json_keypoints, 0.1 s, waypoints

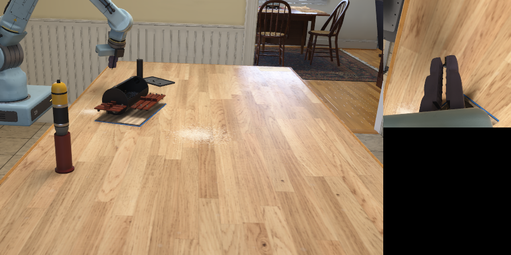R 462 91 116, -23 28 -93, 78 62 -1, 6. Base. Camera 844 -1648 488, -3 94 -34, 100 4 3
{"arm": {"points": [489.6, 56.9, 227.3, 451.4, 83.0, 115.8, 471.7, 99.0, 115.6]}, "base": [0.0, 0.0, 0.000]}

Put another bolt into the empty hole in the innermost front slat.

{"arm": {"points": [481.2, 17.1, 241.8, 448.3, 20.4, 125.9, 460.2, 40.8, 125.5]}, "base": [0.1, -0.6, 0.000]}
